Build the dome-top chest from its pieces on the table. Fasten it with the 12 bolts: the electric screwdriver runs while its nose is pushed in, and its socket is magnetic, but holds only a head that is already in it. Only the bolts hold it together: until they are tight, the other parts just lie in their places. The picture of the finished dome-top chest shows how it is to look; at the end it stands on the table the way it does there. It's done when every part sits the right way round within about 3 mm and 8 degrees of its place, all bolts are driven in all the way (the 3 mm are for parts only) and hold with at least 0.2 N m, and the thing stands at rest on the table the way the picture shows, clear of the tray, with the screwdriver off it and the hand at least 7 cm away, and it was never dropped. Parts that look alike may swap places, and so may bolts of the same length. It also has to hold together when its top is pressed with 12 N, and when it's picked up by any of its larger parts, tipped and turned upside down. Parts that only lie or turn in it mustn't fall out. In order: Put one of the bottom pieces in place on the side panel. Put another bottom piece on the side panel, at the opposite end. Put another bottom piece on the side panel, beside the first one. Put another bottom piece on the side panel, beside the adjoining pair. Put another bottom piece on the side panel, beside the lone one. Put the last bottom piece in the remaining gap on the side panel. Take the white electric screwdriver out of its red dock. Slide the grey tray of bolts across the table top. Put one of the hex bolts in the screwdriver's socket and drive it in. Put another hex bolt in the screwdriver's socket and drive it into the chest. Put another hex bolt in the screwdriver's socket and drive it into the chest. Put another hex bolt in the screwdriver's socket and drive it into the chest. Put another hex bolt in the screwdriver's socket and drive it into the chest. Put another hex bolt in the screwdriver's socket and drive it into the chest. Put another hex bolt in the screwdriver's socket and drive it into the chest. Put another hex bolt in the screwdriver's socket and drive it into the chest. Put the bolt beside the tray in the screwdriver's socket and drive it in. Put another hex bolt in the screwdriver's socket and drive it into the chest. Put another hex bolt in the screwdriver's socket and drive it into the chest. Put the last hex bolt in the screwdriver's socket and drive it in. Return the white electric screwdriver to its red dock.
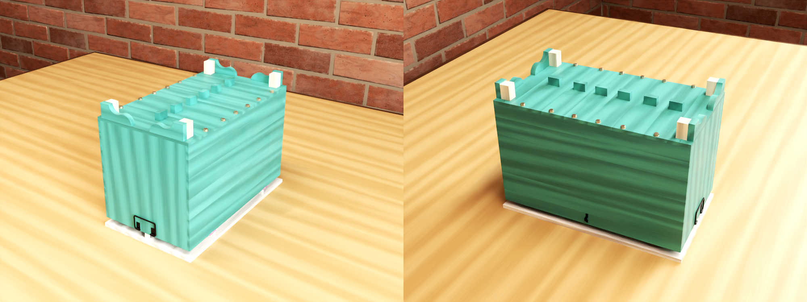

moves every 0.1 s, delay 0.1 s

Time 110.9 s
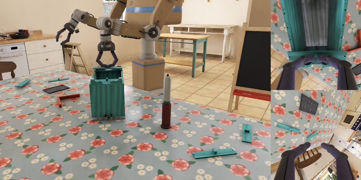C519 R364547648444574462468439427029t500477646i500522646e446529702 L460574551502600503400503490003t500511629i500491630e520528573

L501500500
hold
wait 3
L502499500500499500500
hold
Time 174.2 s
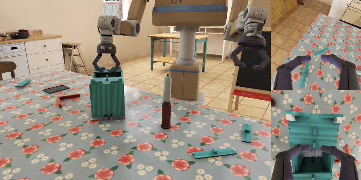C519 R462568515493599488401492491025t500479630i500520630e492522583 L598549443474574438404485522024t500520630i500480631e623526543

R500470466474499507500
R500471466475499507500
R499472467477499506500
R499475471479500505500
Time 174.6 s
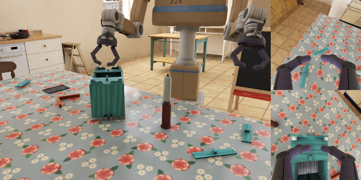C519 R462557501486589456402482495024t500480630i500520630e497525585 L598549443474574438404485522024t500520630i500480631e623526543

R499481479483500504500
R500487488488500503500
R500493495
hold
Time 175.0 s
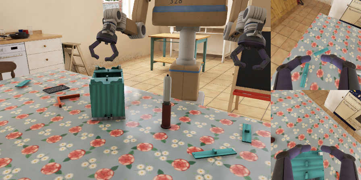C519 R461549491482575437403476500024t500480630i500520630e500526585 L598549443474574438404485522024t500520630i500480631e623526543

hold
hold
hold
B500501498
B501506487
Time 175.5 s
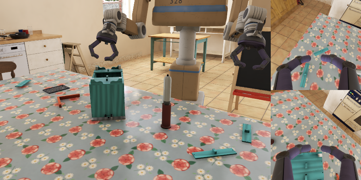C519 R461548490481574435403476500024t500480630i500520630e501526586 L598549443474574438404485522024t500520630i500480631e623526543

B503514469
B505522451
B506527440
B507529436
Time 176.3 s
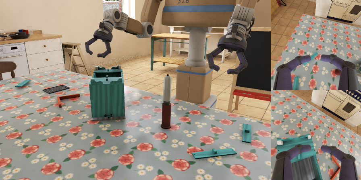C519 R450548513465574442406475525024t500480630i500520630e512526596 L570549433459574447412485546024t500520630i500480631e619526524

B500508483
B499515468
R501498501 B499523451
B499528440
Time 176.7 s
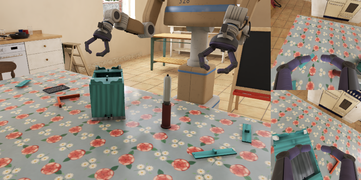C519 R447549524461574446409476533024t500480630i500520630e517526600 L559549433455574451417485554024t500520630i500480631e617526519

B499529438
B499528441
B499522453
B499514471
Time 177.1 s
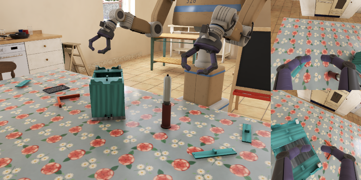C519 R447548540453574452415475546024t500480630i500520630e525526605 L545549433448574458426485565024t500520630i500480631e615526511

B499507485
B497508482
B495515466
B493523450
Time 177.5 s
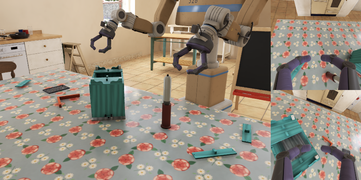C519 R447549551449574456419476553024t500480630i500520630e533526609 L536549436445574462431485571024t500520630i500480631e612526507

B492526441
B491527438
B492526442
B494520456
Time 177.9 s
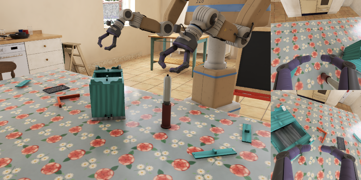C519 R454548571442574465429475566024t500480630i500520630e547526614 L523549443439574472444485581024t500520630i500480631e609526501

B496512474
B497506486
B495507481
B491514464
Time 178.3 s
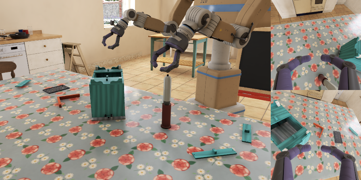C519 R456549579440574469433476570024t500480630i500520630e553526616 L517549447438574476449485585024t500520630i500480631e607526499

B487520448
B485524438
B484524437
B486522444
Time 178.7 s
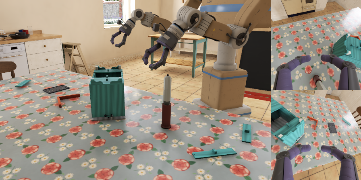C519 R469548599436574479445476580024t500480630i500520630e570526621 L507549460434574486464485592024t500520630i500480631e604526496

B489516458
B494509476
hold
hold
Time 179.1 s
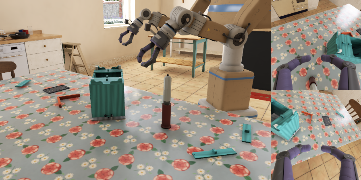C519 R476548609435574484452476584024t500480630i500520630e578526622 L503549466434574492471485595024t500520630i500480631e602525495

hold
hold
hold
hold
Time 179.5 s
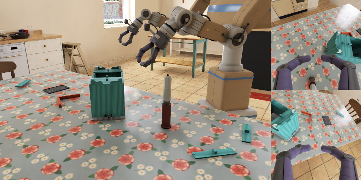C519 R476548609435574484452476584024t500480630i500520630e578526622 L503549466434574492471485595024t500520630i500480631e602526495

hold
hold
hold
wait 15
L500503499499501499500t500501500i500499500
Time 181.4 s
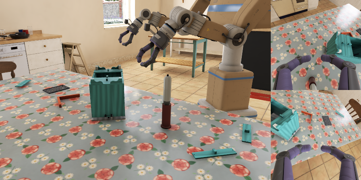C519 R475548609435574484452476584024t500480630i500520630e578526622 L503549466434574492471485595024t500520630i500480631e602526495

L498511497495504497500
L500519493491508494500
L508524487485513491500
L518524482482517488500
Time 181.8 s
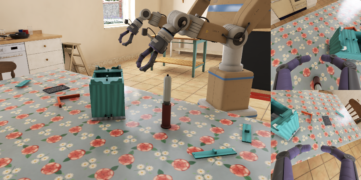C519 R475548609435574484452476584024t500480630i500520630e578526622 L503556463439578489481499598026t500521630i500479631e602525490

L528520477481520485500
L536514475482521484500
L542511473482522484500
L545509472483522483500
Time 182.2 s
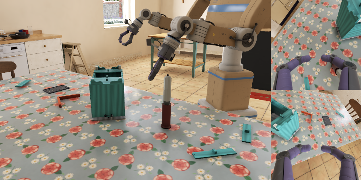C519 R475548609435574484452476584024t500480630i500520630e578526622 L517563453453586483512526596026t500521630i500479631e608528481

L546509472485522482500
L545510473486522482500
L544512473488522482500
L543513474489521482500
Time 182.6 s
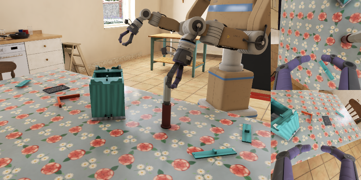C519 R475548609435574484452476584024t500480630i500520630e578526622 L533568443467591477544537582026t500521630i500479631e614530477

L543514475490521483500
L543518476491522482500
L540523478493521482500
L538528479494520482500
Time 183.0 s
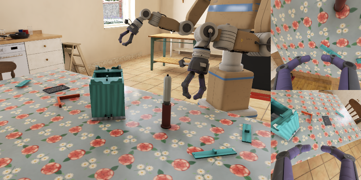C519 R476548609435574484452476584024t500480630i500520630e578526622 L550575433482594473575531559026t500521630i500479631e622531473

L535533481495519483500
L530538484496518485500
L525542487497516486500
L520545490498514488500
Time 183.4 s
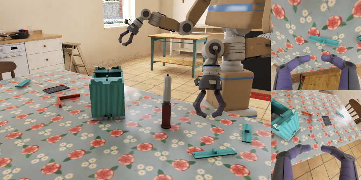C519 R476548608435574484452476584024t500480630i500520630e578526622 L564590425496595469593515535026t500521630i500479631e628530466

L516549492499512490500
L511545495499509493500
L507539498499506495500
L503529500499504498500
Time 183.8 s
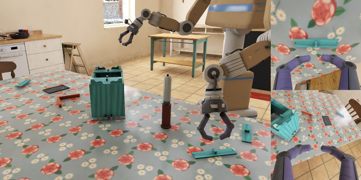C519 R475548608435574484452475584024t500480630i500520630e578526622 L570610422505594467598502520026t500521630i500479631e626526459

L500521502500502499500
L500514502
L500505502
L501500502500500501500
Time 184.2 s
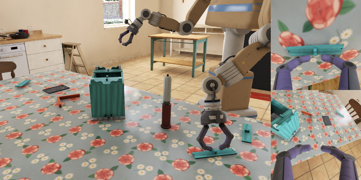C519 R475548608435574484452475584024t500480630i500520630e578526622 L570618421506594467598499518026t500521630i500479631e619525460

hold
hold
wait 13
L500499502
L500501503499500501500
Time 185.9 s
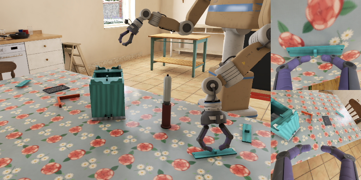C519 R476548608435574484452476584024t500480630i500520630e578526622 L570619422506594467598500518026t500521630i500479631e619525460

L500502503
L500503503
L500503502
L500503502
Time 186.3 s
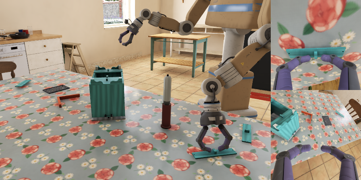C519 R476548608435574484452476584024t500480630i500520630e578526622 L569620422505594466598501518026t500521630i500479631e618525461

L501502501
L501501502
L501498501
hold
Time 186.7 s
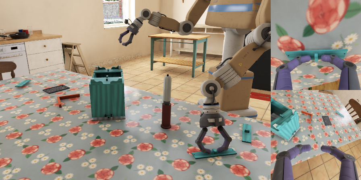C519 R476548609435574484452476584024t500480630i500520630e578526622 L569621422505594466598501518025t500521630i500479630e616525462

hold
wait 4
Lt500495500i500505500
hold
L502497502i500505500
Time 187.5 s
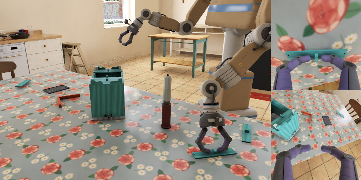C519 R476548608435574484452476584024t500480630i500520630e578526622 L569621422505594466598501518021t500519630i500481630e616525462

Lt500497500i500505500
Li500505500
L501498500t500498500i500505500
Lt500497500i500505500
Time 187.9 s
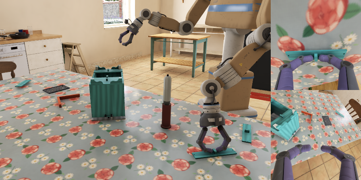C519 R476548608435574484452476584024t500480630i500520630e578526622 L569621423505594466598501518013t500515630i500486630e617525462

Lt500496500i500505500
Lt500496500i500505500
Lt500501500i500501500
Lt500500499i500503498
Lt500497497i500506496
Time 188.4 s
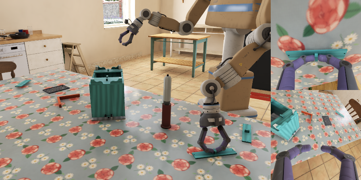C519 R476548608435574484452476584024t500480630i500520630e578526622 L569621422505594466598501518006t500513630i500491631e617525462

Lt500495497i500507495
hold
Lt500495498i500507497
hold
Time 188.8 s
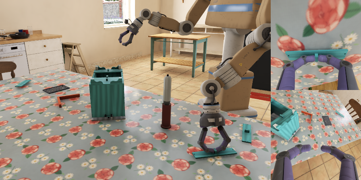C519 R476548608435574484452476584024t500480630i500520630e578526622 L569621422505594466598501518003t500512629i500492630e617525462

hold
Li500507496
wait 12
L501496501
L501487501500499502500
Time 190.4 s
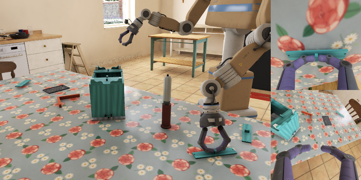C519 R476548608435574484452476584024t500480630i500520630e578526622 L569621422505594466598501518003t500512629i500492630e617525462

L500475502499497505500
L498461505498495512500
L494452510497492519500
L489446513497490526500
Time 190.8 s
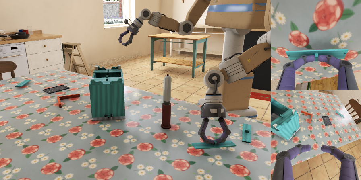C519 R476548608435574484452476584024t500480630i500520630e578526622 L567608424493593464596516524003t500512629i500492630e633528459

L483446516498489529500
L478448519500488530500
L475452520503489529500
L473455521506489527500
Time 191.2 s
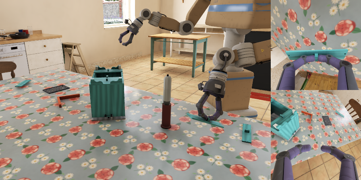C519 R476548608435574484452476584024t500480630i500520630e578526622 L558587431463584460577552538003t500512629i500492630e647529461

L471457521509490524500
L467458521512490521500
L464458520514491518500
L463458517515491515500
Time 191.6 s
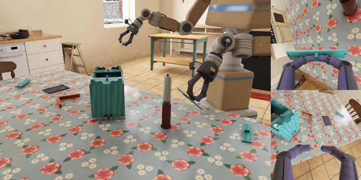C519 R476548608435574484452475584024t500480630i500520630e577526622 L545570439445576466553564556003t500512629i500492630e644534470

L464458514516492512500
L464458508515492509500
L466459503513494507500
L473466499510495504500
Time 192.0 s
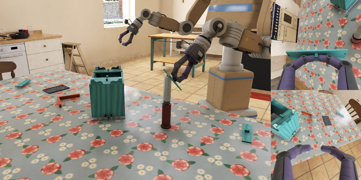C519 R475548609435574484452476584024t500480630i500520630e578526622 L530554442437574475537556574003t500512629i500492630e623534483

L481475498507497502500
L491486498
L498493499
hold
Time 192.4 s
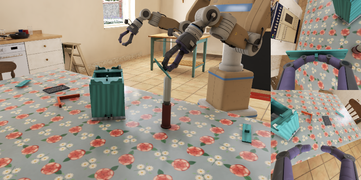C519 R475548609435574484452476584024t500480630i500520630e578526622 L524548442437574478534552578003t500512629i500492630e614531485

L502498500500500501500
hold
hold
hold
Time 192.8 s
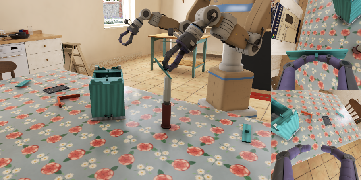C519 R475548609435574484452476584024t500480630i500520630e578526622 L524548442436574478534552578003t500512629i500492630e614532486

hold
B503496502
L501498501 B511486506
B521474510
B529463514
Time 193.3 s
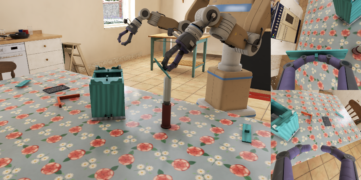C519 R471548610435574483451475583024t500480630i500520630e571526625 L522548444436574478533552579003t500512629i500492630e610531489

B535455517
B537453518
B535456518
B531461516
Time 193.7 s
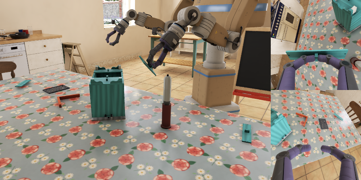C519 R449549618436574480446476581024t500480630i500520630e551526637 L509548455438574474529552580003t500512629i500492630e596532504

B523471511
B514482506
B508490504
B509487505
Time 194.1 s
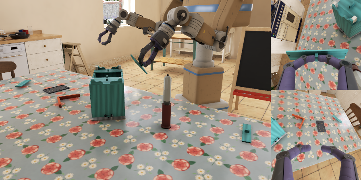C519 R440549621436574478445476580024t500480630i500520630e542526642 L503548459438574473527553581003t500512629i500492630e590532510

B516476509
B524464514
B531456517
B533452518
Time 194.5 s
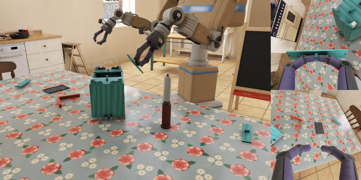C519 R427548625437574476442476578024t500480630i500520630e526525650 L496548466439574471524552582003t500512629i500492630e580531519

B532453518
B529457517
B523466513
B514479508
